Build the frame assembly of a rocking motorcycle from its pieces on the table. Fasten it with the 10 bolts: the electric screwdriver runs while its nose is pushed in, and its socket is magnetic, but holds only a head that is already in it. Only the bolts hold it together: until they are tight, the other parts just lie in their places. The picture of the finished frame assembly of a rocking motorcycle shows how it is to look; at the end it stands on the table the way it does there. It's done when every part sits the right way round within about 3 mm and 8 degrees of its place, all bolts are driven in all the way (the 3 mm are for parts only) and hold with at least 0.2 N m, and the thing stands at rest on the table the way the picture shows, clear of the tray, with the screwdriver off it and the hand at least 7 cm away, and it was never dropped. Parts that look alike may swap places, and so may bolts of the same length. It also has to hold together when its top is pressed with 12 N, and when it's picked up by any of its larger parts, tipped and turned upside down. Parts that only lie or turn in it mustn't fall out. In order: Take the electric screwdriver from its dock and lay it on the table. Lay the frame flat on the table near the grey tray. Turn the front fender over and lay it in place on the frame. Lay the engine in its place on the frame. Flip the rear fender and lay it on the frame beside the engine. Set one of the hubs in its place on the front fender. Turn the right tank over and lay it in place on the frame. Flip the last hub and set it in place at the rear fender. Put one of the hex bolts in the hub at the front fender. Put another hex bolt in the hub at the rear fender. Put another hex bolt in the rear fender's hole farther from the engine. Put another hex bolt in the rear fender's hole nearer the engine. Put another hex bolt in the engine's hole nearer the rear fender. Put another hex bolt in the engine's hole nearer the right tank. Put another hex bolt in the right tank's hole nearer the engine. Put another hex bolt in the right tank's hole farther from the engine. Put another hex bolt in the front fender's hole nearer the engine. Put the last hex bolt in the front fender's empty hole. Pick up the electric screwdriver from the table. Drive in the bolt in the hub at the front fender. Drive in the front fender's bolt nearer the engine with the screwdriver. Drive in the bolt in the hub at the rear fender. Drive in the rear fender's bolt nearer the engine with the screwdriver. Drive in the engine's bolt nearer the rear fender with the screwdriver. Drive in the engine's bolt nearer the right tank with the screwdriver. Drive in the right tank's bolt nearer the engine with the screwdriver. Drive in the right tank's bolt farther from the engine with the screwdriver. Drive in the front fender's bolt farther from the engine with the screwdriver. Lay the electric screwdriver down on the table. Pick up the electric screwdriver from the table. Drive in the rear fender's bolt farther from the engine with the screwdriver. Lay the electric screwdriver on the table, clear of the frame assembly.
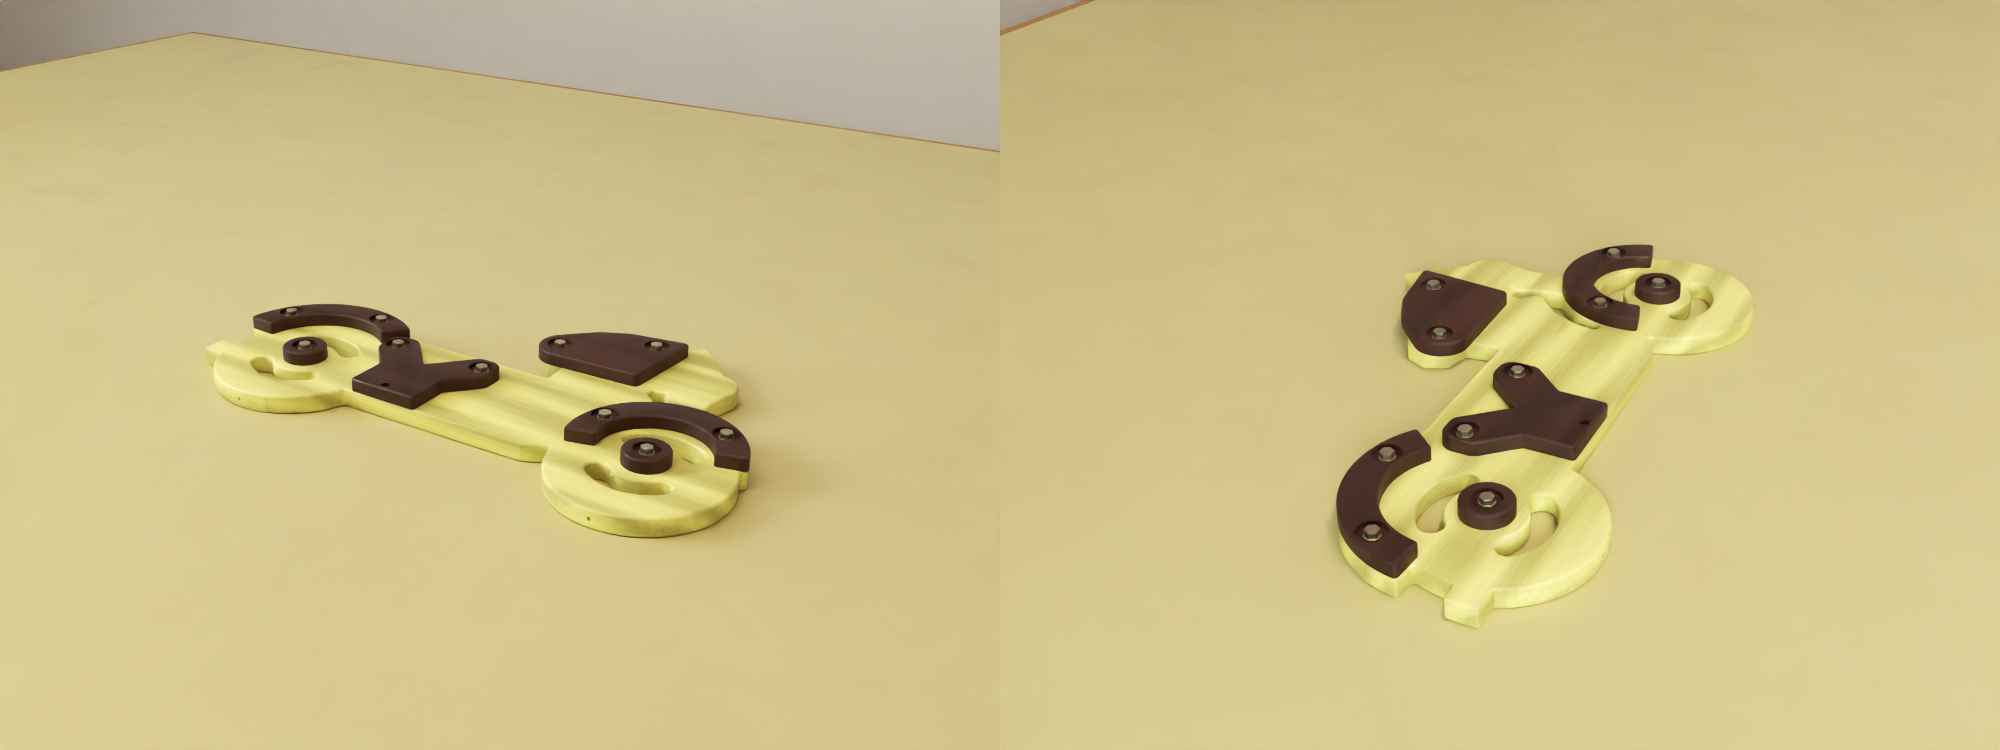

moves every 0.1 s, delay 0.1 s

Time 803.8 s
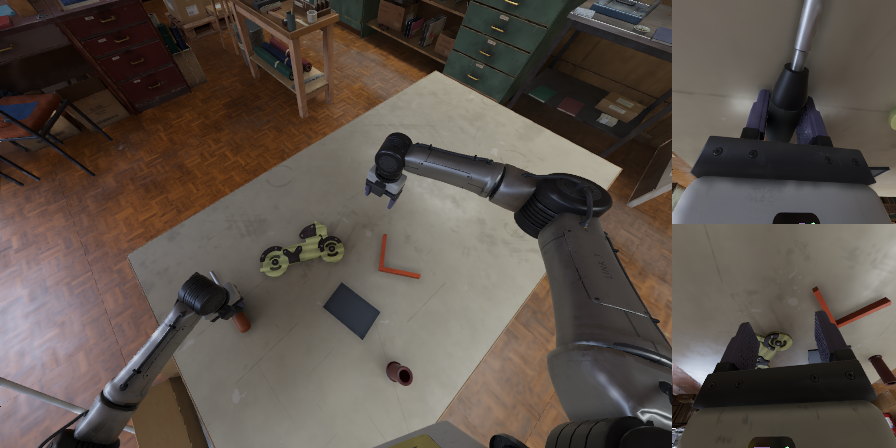C562 R537648349499600500580501440069e603589304 L422684276503600499577499564035e387635202 E484562

R493504497501499502484 L501488500
R486506493501497504500 L501474501
R480509490502496505469e496504500 L500460501500499500500
R474513487503495507500 L502453507501496495500
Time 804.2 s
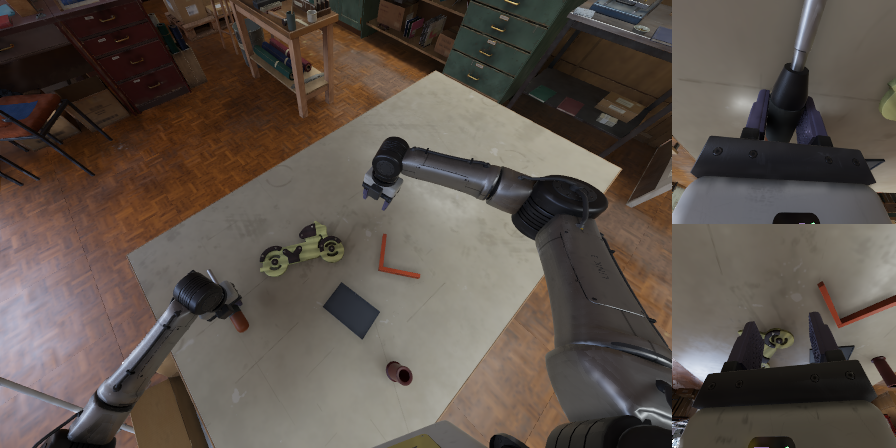C562 R531650346493600501582506443048e601591304 L422675276503600499576499565035e385632203 E484562

R469516485503494509471 L505454513502491488500
R466517484503493509500 L509464518503486480500
R465516482504493509479 L513476523504482474500
R465516482504494509500 L514484525502480471500
